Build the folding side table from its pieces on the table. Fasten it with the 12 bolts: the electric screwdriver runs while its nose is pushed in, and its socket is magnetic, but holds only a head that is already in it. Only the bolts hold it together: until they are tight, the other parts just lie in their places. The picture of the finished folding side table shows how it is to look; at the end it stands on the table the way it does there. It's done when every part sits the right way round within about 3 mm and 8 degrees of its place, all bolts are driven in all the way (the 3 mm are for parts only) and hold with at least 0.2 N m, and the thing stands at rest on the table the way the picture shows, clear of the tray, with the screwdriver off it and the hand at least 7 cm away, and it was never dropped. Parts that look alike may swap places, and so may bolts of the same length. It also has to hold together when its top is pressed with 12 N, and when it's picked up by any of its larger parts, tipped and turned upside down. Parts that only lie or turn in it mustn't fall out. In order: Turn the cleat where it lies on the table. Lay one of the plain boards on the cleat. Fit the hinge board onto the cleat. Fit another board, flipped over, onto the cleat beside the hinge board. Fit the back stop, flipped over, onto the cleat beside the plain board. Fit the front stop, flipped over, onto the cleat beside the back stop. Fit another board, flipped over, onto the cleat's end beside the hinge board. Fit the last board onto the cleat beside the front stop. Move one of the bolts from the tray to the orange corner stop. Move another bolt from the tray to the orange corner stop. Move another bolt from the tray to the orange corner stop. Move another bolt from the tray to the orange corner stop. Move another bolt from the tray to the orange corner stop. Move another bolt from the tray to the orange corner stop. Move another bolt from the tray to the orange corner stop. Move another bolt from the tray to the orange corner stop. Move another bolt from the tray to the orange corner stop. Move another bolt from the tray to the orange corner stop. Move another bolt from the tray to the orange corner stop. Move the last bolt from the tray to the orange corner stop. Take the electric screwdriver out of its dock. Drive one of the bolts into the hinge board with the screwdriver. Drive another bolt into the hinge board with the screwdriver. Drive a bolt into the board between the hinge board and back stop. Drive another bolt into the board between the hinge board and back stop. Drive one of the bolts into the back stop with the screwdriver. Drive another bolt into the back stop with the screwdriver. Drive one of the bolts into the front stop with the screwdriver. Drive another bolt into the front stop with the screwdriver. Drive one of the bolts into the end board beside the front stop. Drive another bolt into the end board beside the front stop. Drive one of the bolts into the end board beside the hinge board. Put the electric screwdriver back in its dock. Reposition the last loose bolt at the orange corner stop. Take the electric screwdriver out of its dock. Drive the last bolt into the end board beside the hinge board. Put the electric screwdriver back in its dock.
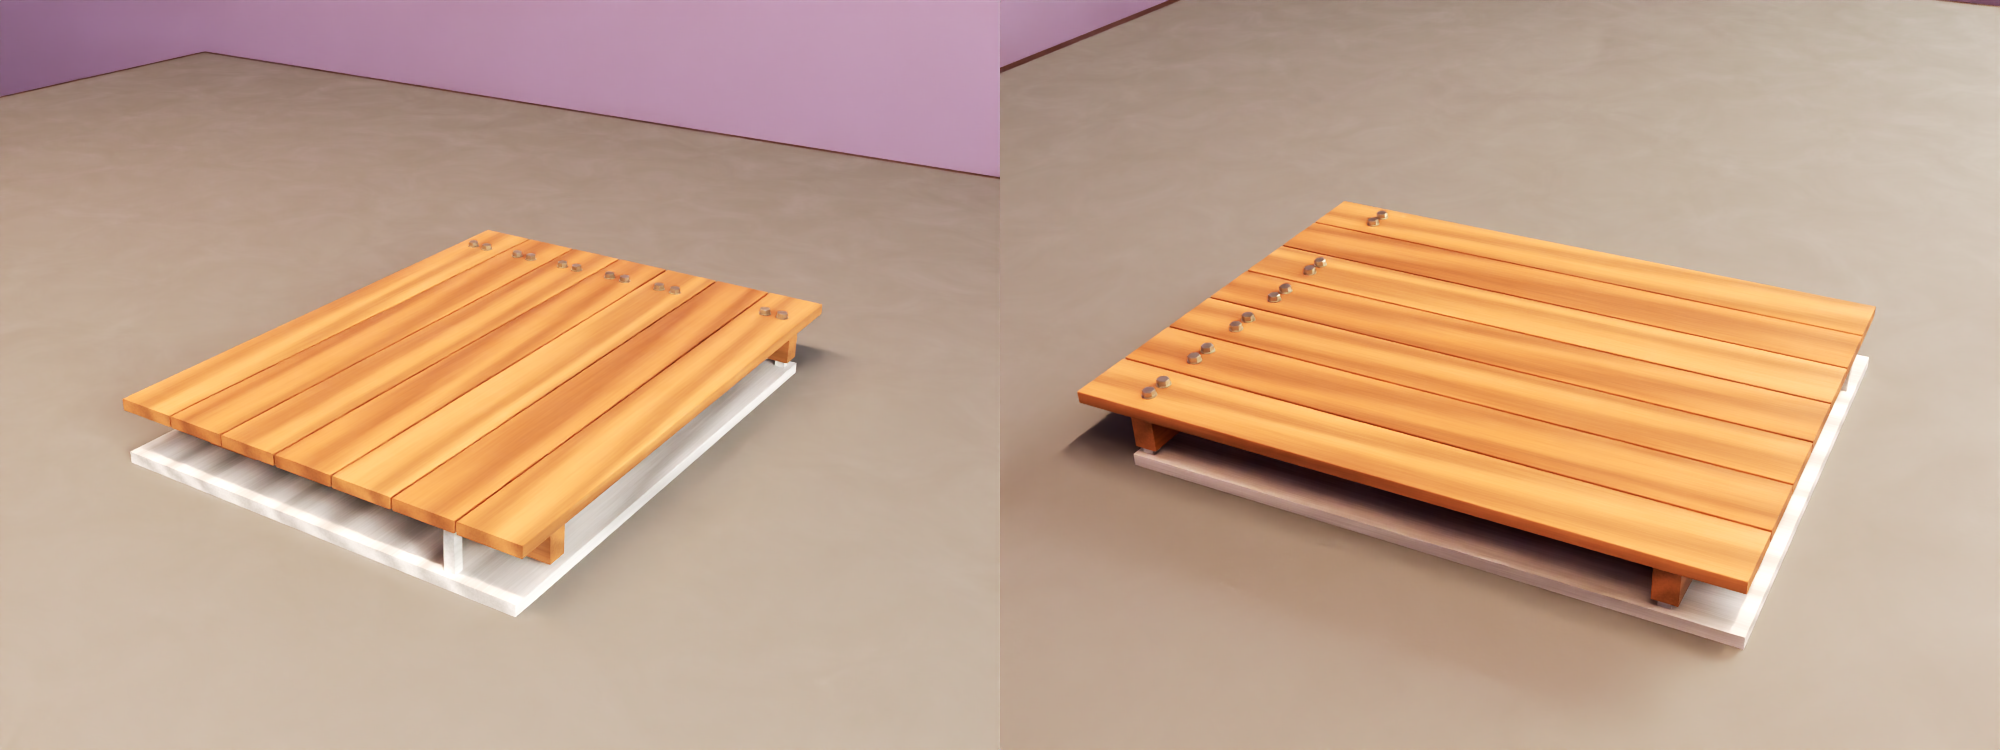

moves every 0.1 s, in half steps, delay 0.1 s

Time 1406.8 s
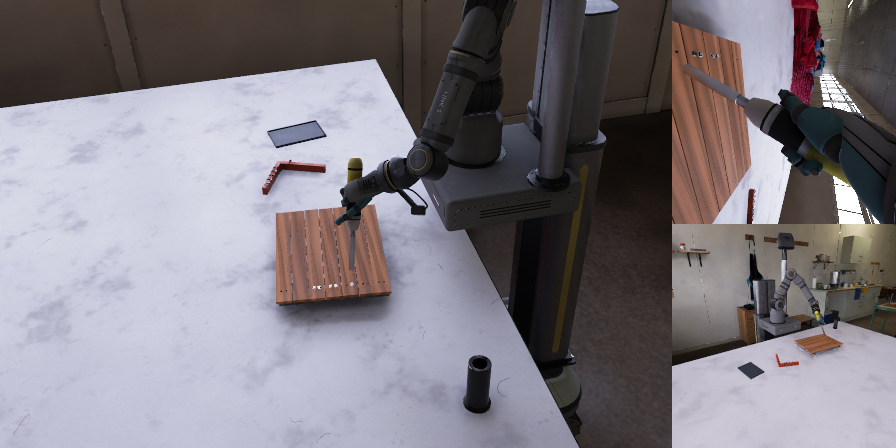C538 R491728563471573561406488469000t557580565i518526565m504524553e562637587

R471486606517534455500
R468492618513534449500
R465498627506534445500
R463504631498532444500
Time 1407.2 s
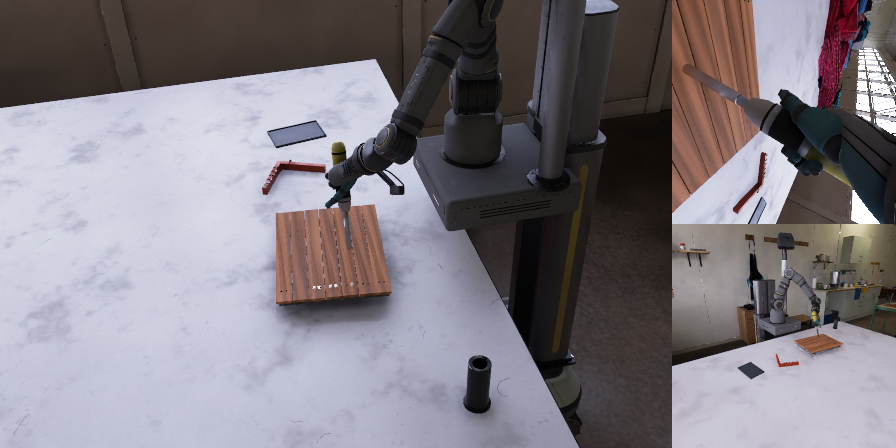C538 R488726580499571570402513486000t557580565i518526565m504524553e557635592

R465512635492530444500
R465518635484528447500
R467526635479526451500
R465532633473524456500
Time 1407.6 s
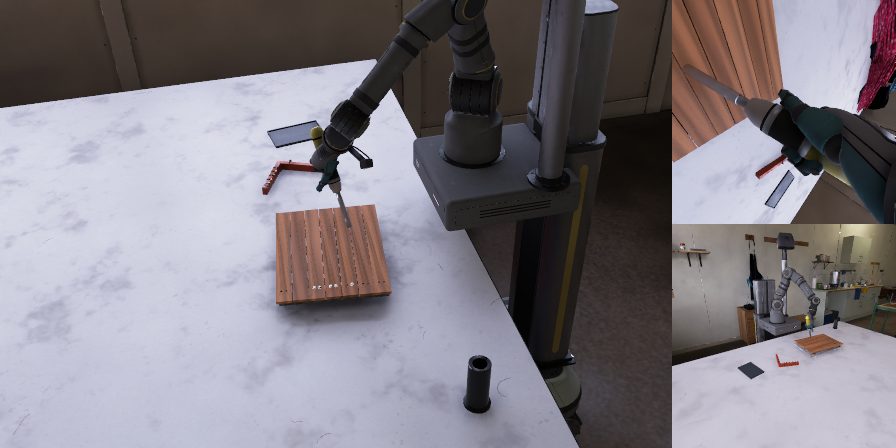C538 R483729602535569563410544502000t557580565i518526565m504524553e547635597

R465536629467520462500
R465540629464518468500
R465542629460516477500
R469540630459516483500
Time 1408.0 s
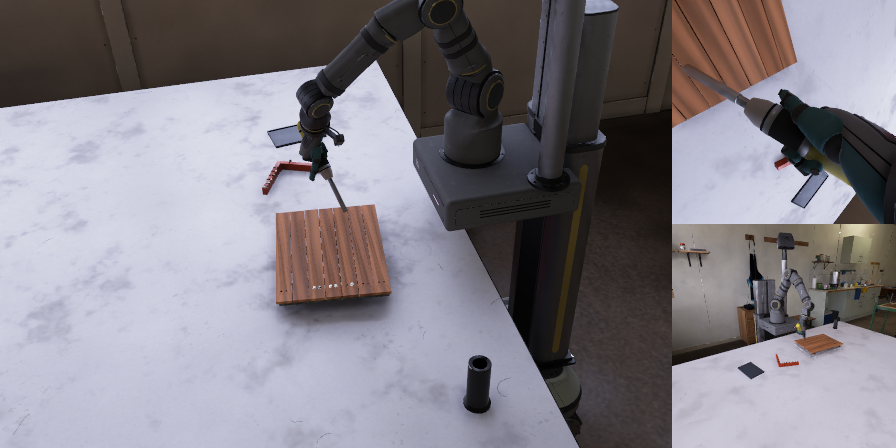C538 R479734619553569549420560503000t557580565i518526565m504524553e538637599

R469534632457514491500
R473528634456514497500
R473522636454514505500
R475518638455516511500
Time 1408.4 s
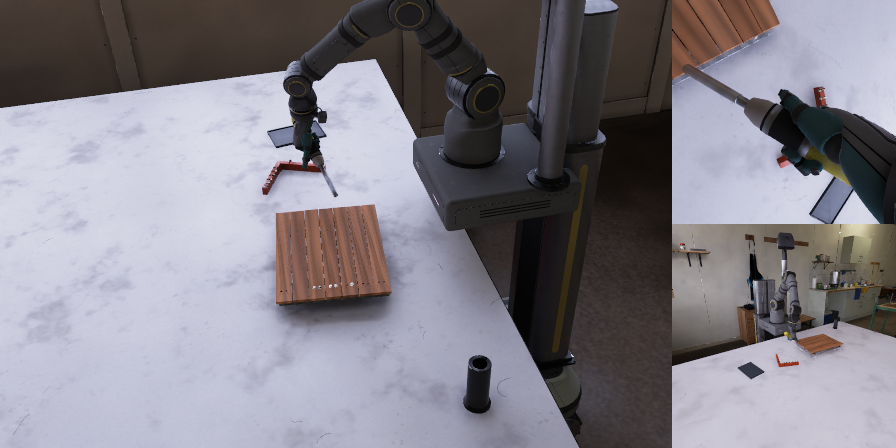C538 R474740640561575525423564494000t557580565i518526565m504524553e525642612

R475516640457516517500
R477514638463516523500
R479514634468516528500
R481514628474518534500
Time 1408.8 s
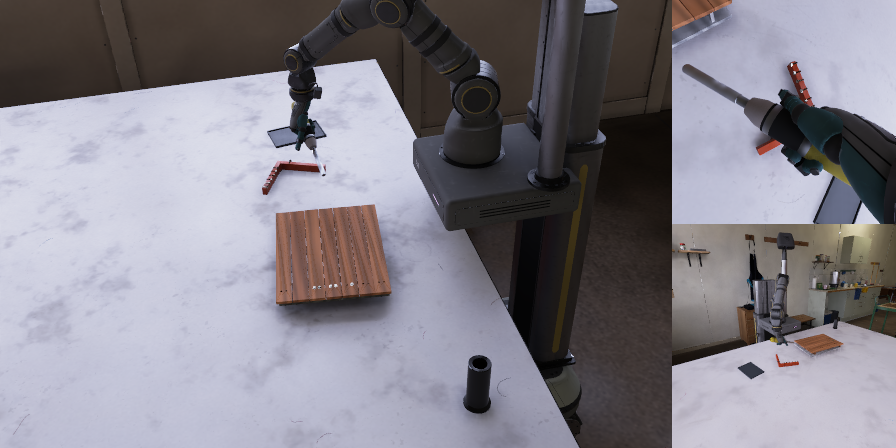C538 R471743658556583505418556488000t557580565i518526565m504524553e520645624

R482516623479518538500
R484516621485520539500e506532584
R484516621489522541500
R484516619495524542500
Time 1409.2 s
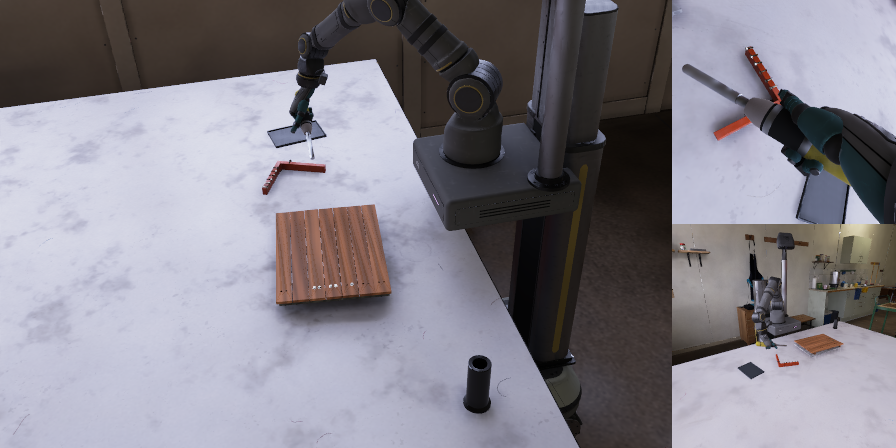C538 R467746679537592489407536492000t557580565i518526565m504524553e520652642

R484514617501524542500
R486514611505526540500
R485514605511526537500
R486522585510524531500
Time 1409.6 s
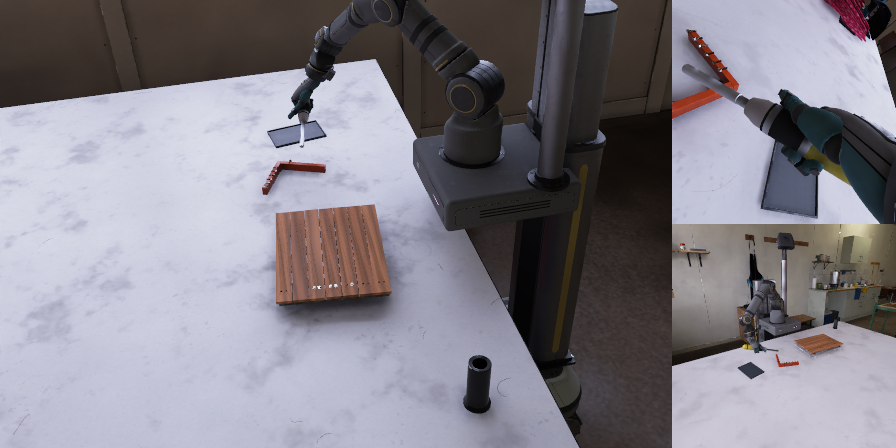C538 R464749697515598486401516505000t557580565i518526565m504524553e523656653

R486530561510520525500
R488542531507514518500
R490546507
R491542493
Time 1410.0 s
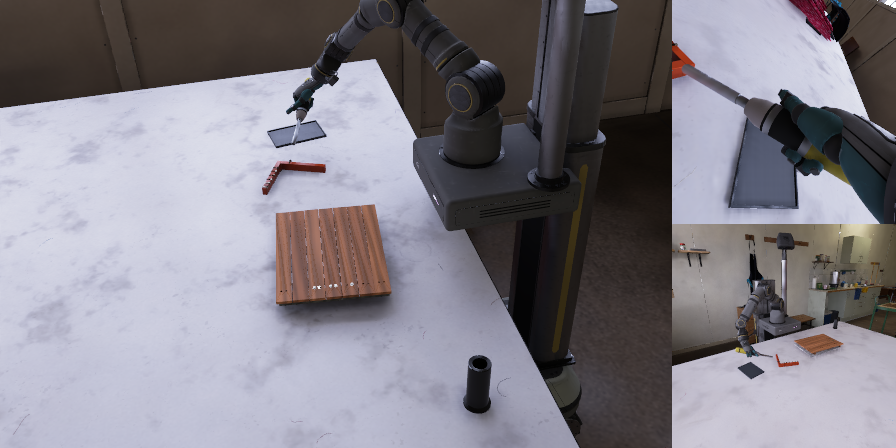C538 R462754705503599490401504514000t557580565i518526565m504524553e524660658

R493530488
R497518492
hold
hold
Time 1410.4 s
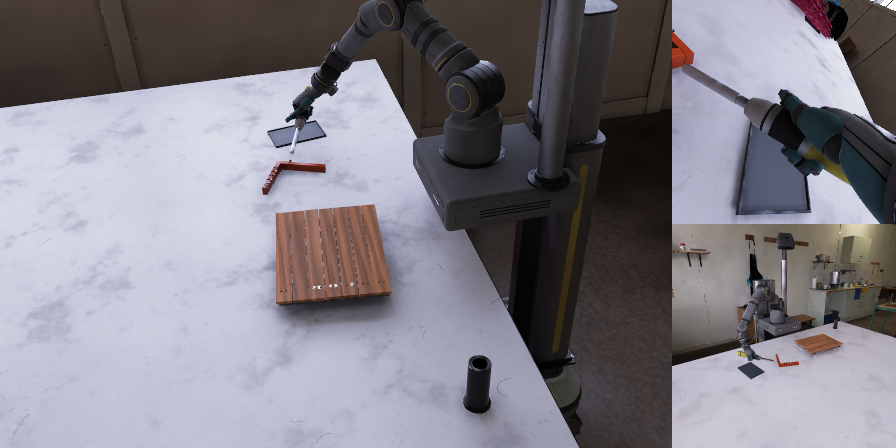C538 R461759704502600490401503515000t557580565i518526565m504524553e524662660

hold
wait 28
R500498496
R499498492502500502500
R499498486
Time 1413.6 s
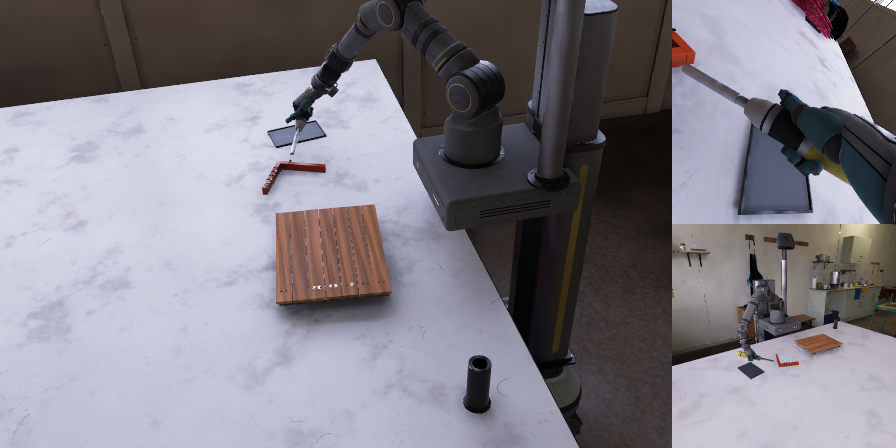C538 R461759703502600490401503515000t557580565i518526565m504524553e524662660

R499498484500498502500
R499498482
R497500482
R497500482
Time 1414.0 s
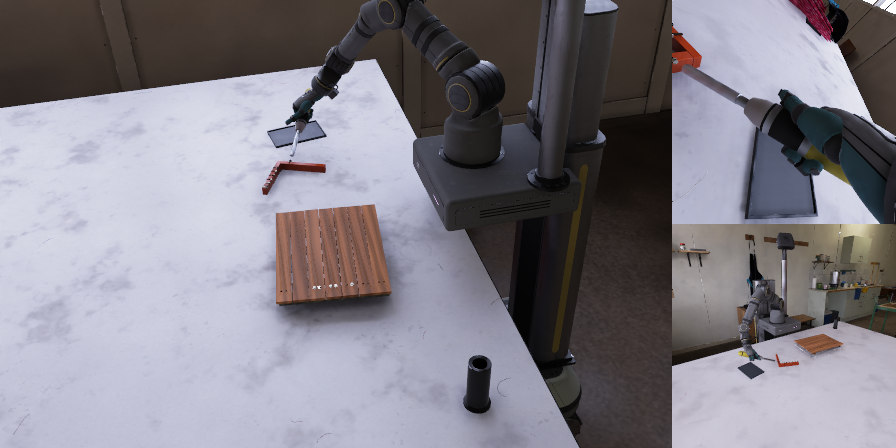C538 R461760701501600491401502514000t557580565i518526565m504524553e525661659

R497502484
R497502486
R497500488
hold
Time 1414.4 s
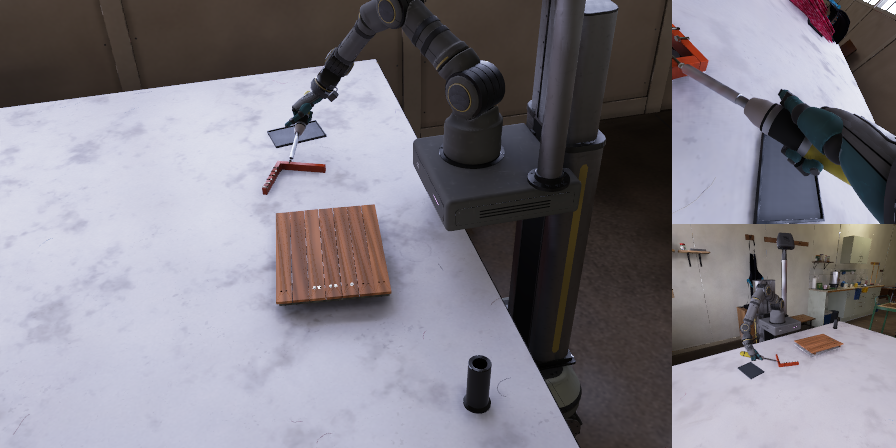C538 R461760699501600491401502514000t557580565i518526565m504524553e525661659

R498498494
R500498494
hold
R500498494
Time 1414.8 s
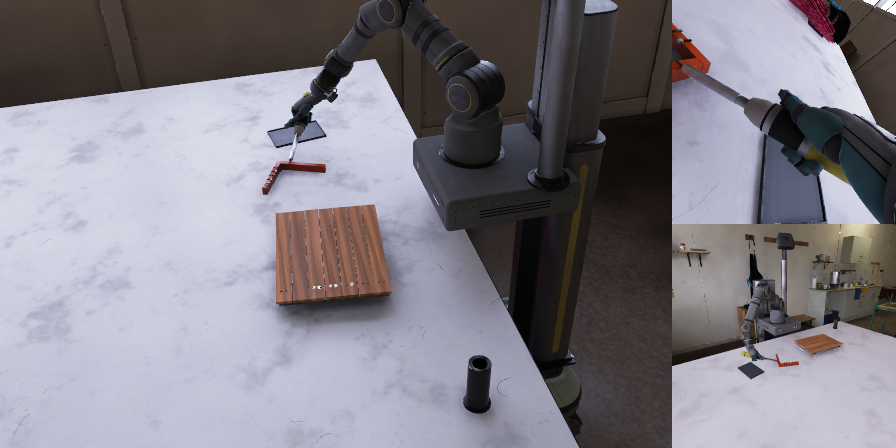C538 R461760698501600491401502514000t557580565i518526565m504524553e525660659

hold
R498500496
hold
R500498500
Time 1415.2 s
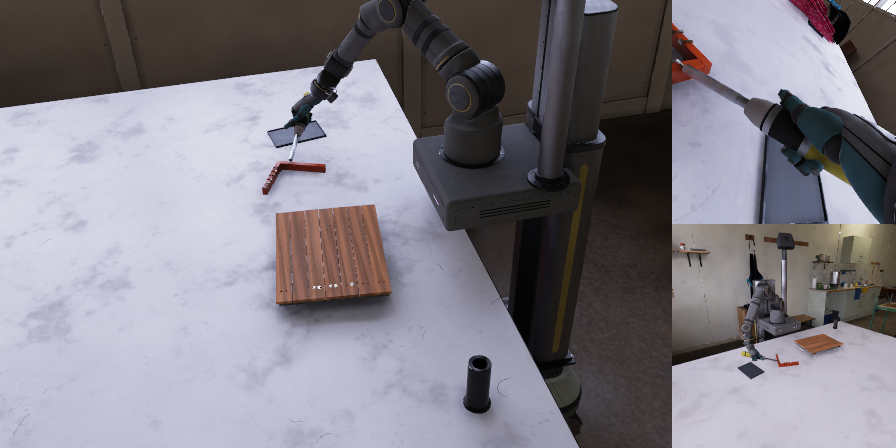C538 R460760697501600491401502514000t557580565i518526565m504524553e525660659

hold
hold
hold
hold
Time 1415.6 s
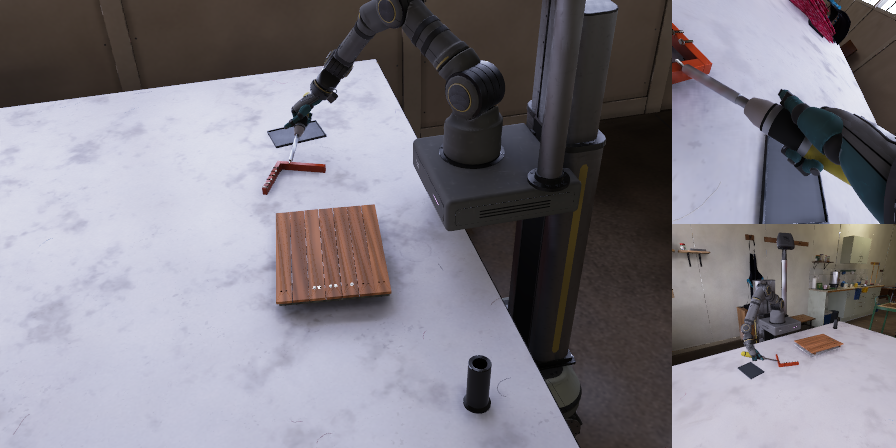C538 R461761697501600491401502514000t557580565i518526565m504524553e525660659

hold
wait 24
R500500498
hold
R502502498
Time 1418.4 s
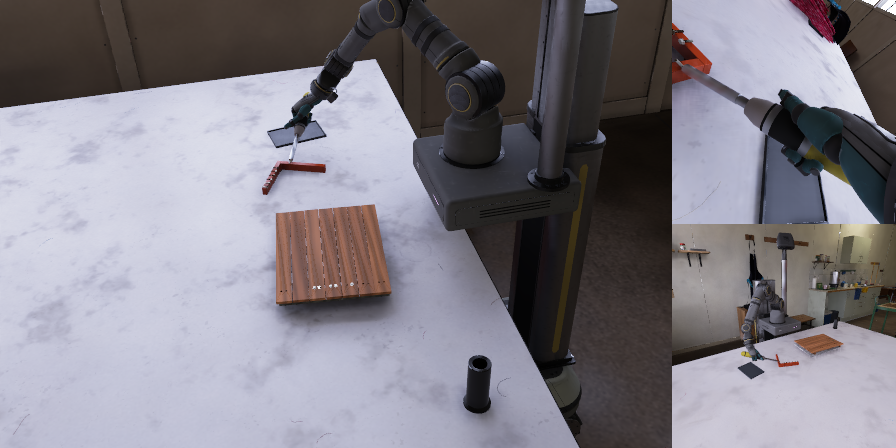C538 R461761697501600491401502514000t557580565i518526565m504524553e525660659

R500502498
R498502498
hold
R498502498
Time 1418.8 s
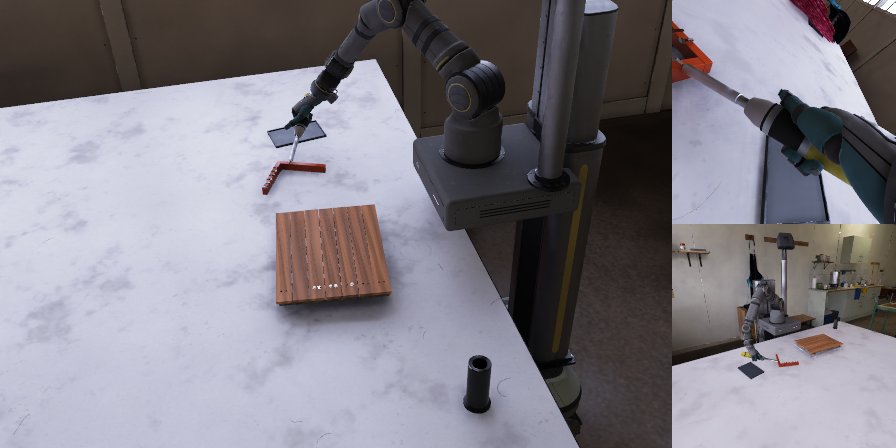C538 R461761697501600490401502514000t557580565i518526565m504524553e525661659

hold
hold
R500508498494500500500
R498518500484500503500
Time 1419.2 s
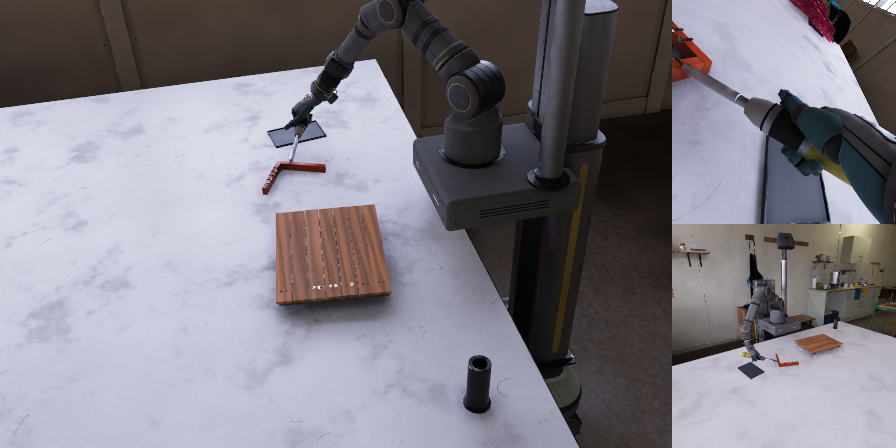C538 R461761698501600490401502514000t557580565i518526565m504524553e525661659

R498528500476500506500
R498532498472500506500
R502526496476502494500
R506516494480506477500
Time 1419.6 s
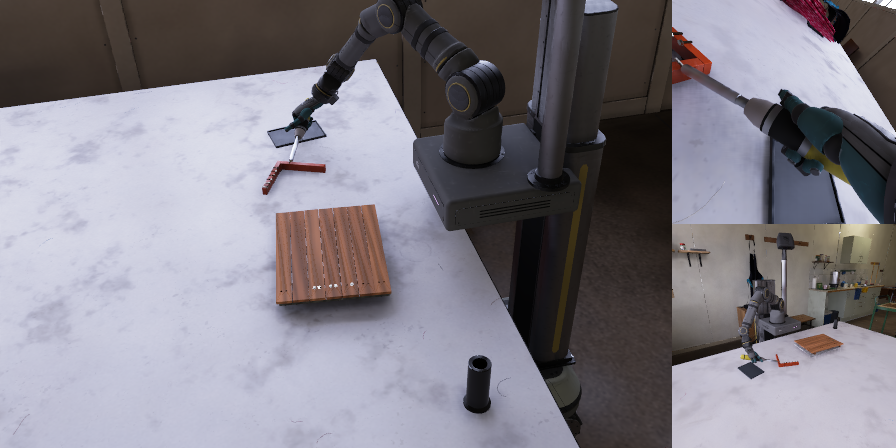C538 R460765698499598480401501514000t557580565i518526565m504524553e524666662

R507506491485508463500
R509498491487510455500
R511494489489510451500
R511492489490510449500
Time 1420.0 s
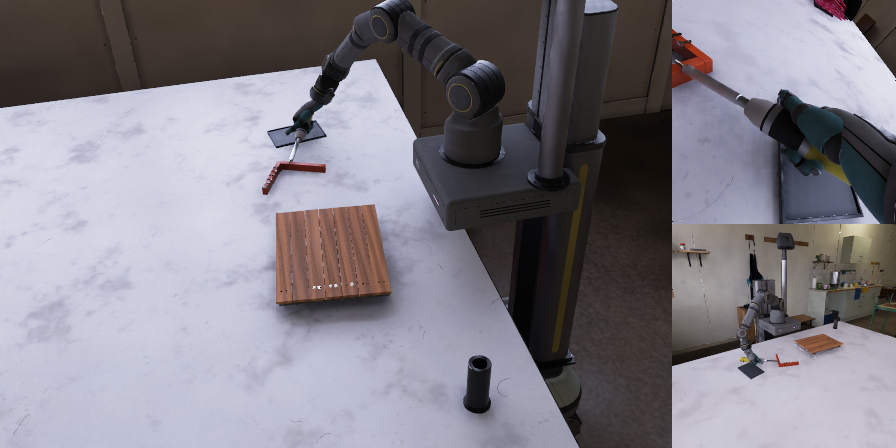C538 R462767697511595470403517517000t557580565i518526565m504524553e520670661

R511490491490510449500
R511492491490510449500
R507492491493506460500
R503494492496504474500
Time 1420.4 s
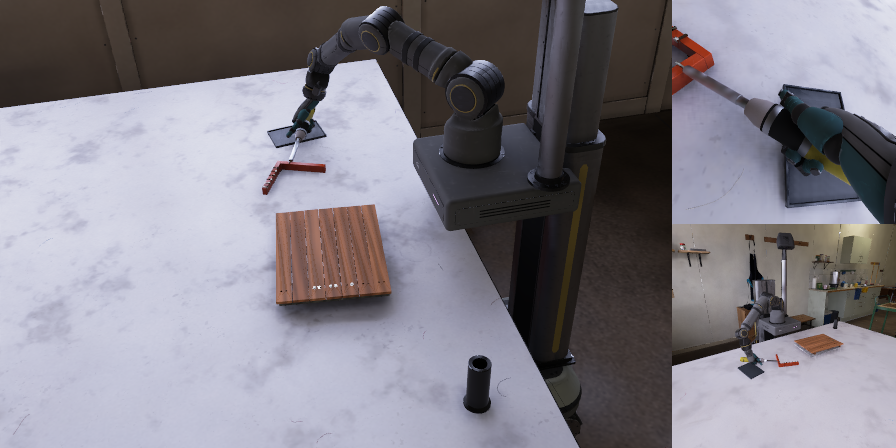C538 R465766696536585462413545520000t557580565i518526565m504523552e513677656

hold
hold
hold
hold
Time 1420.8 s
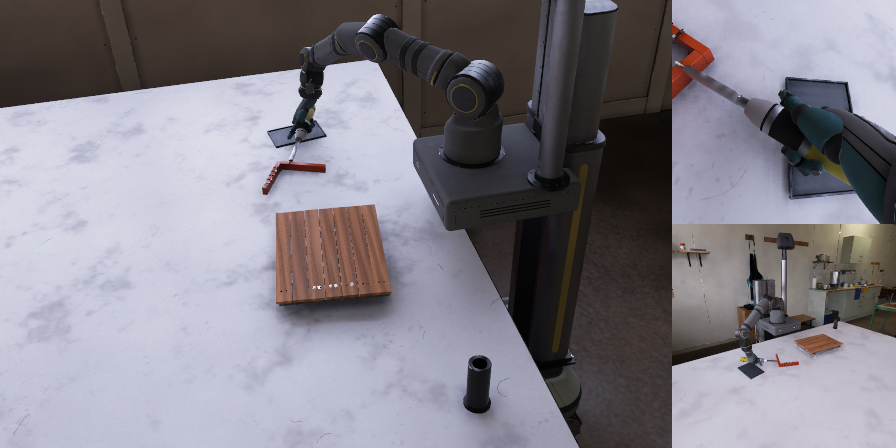C538 R466765695542582460417552521000t557580565i518526565m504524552e512679656

hold
hold
hold
hold
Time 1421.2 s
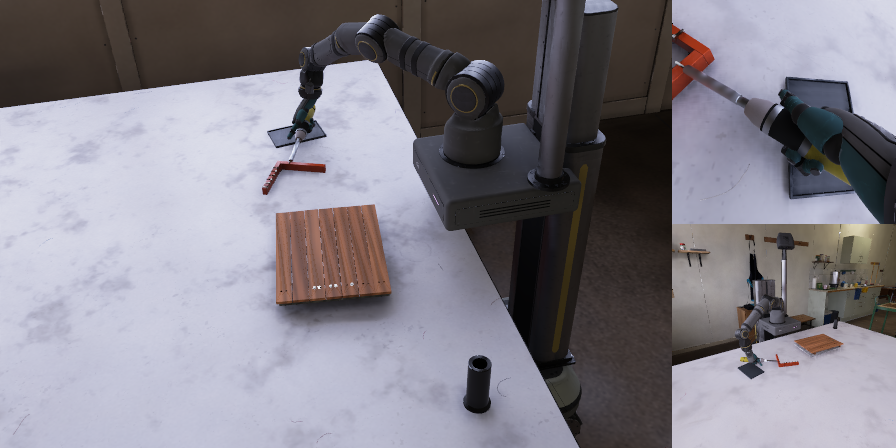C538 R466765695542582460417552521000t557580565i518526565m504523552e512679656

hold
R498498496
hold
hold
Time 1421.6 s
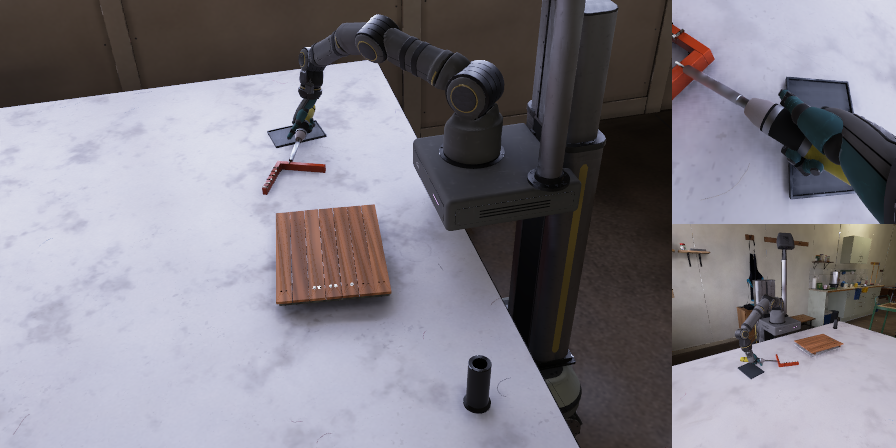C538 R466765695542581460417553521000t557580565i518526565m504523552e512679656

hold
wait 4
R497498492
R497498490
R497498488
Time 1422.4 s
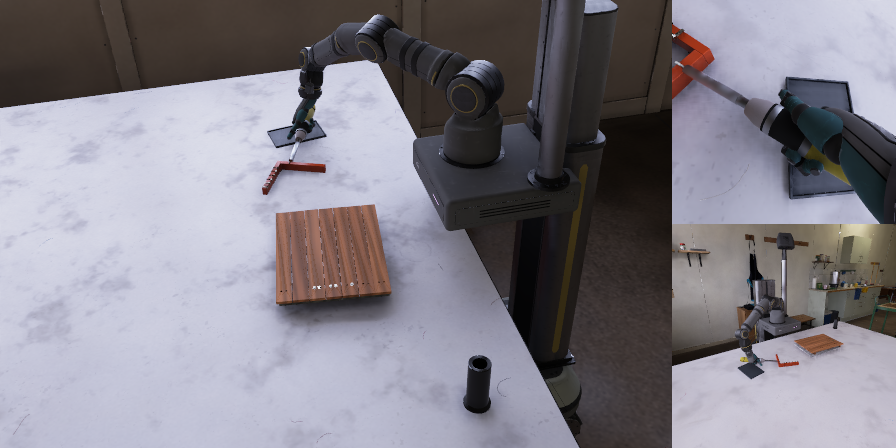C538 R466765695542581460417553521000t557580565i518526565m504523552e512679656

R497498488
hold
hold
R498498498
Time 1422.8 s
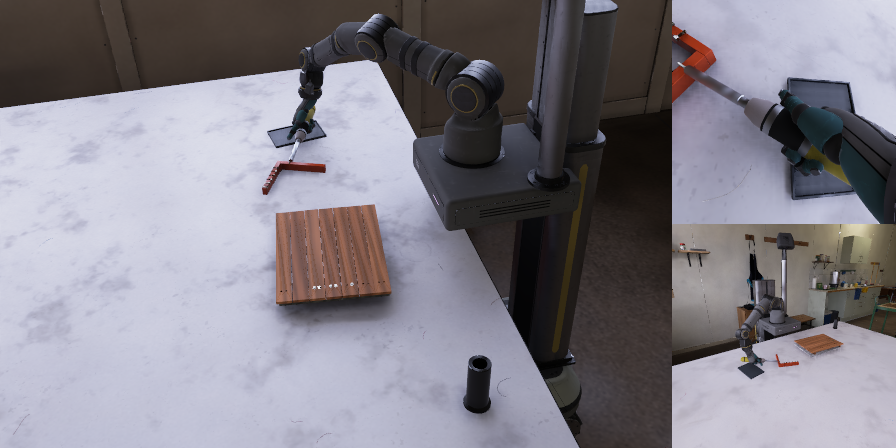C538 R466765695542581460417552521000t557580565i518526565m504523552e512678656

R498498504
R498498506
R500498506
R500498504
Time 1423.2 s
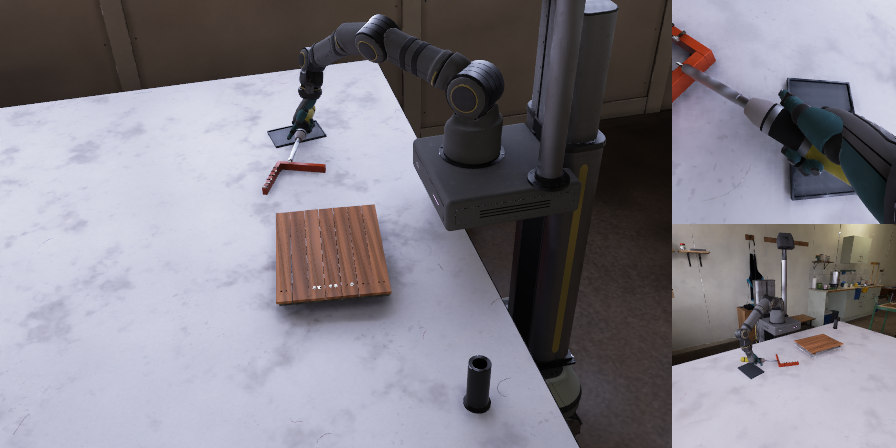C538 R466765695542581460417552520000t557580565i518526565m504524553e512679656

R500498500502498504500
R496502500505496516500
R490502501508494532500
R488504503511492543500
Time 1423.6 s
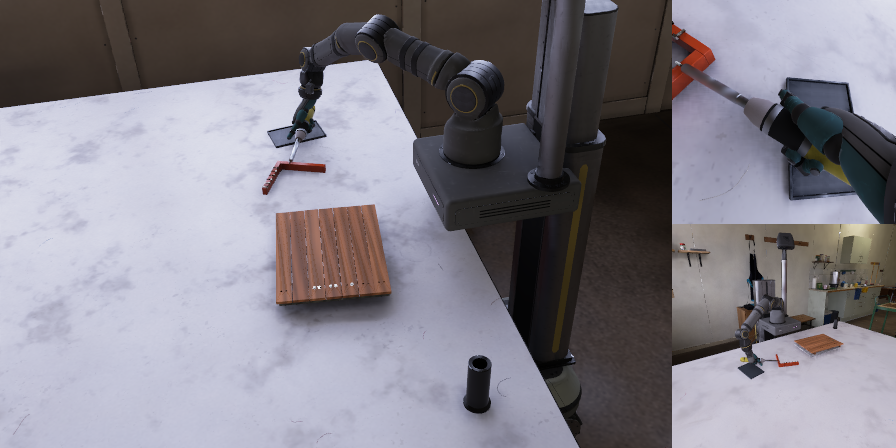C538 R465765695539583461415549520000t557580565i518526565m504524553e513677656

R488502503513490547500
R488502503513490549500
R486502503513490549500
R486502503513490549500
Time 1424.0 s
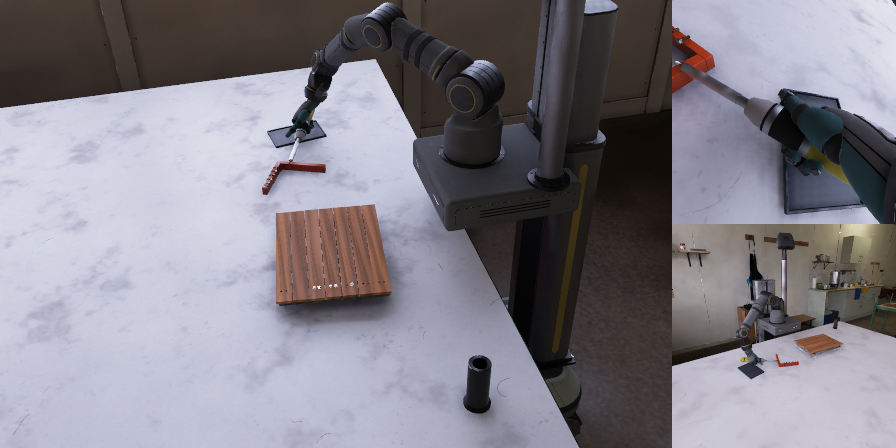C538 R463766696522592467406529518000t557580565i518526565m504524553e517672658

R488500503511492547500
R492498503510494533500
hold
hold
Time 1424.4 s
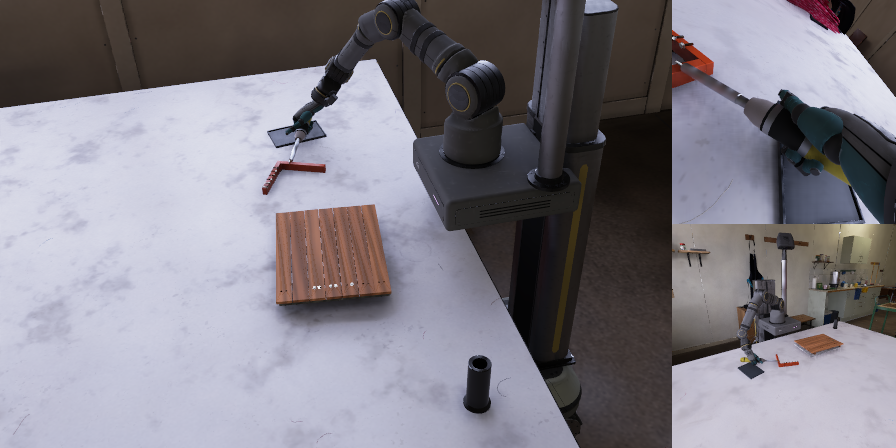C538 R461767697500596473401504514000t557580565i518526565m504524553e524669664

hold
R500498500500500502500
hold
hold
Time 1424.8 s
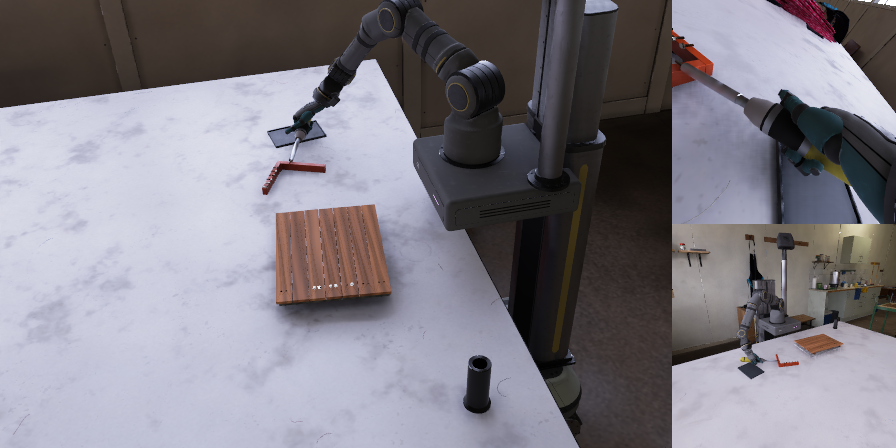C538 R460767697497597474401500514000t557580565i518526565m504524553e525669665

hold
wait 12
R500496502
R500494506
R501490510
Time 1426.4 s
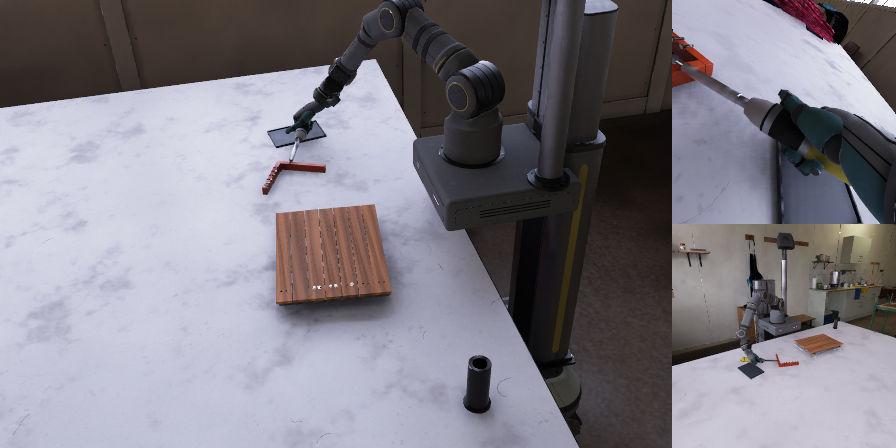C538 R460767697496596474401500514000t557580565i518526565m504524553e526669665

R501480512
R501468510
R501460508
R502460504
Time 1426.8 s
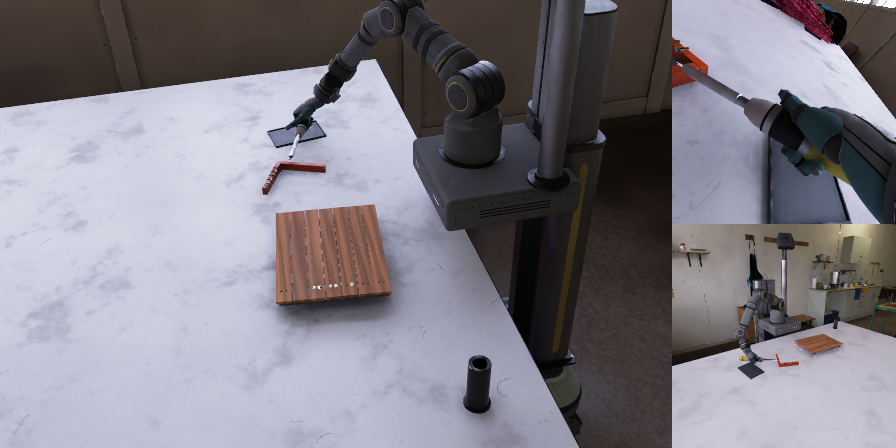C538 R460764699496597474401500514000t557580565i518526565m504524553e526668665

R502470502
hold
hold
hold
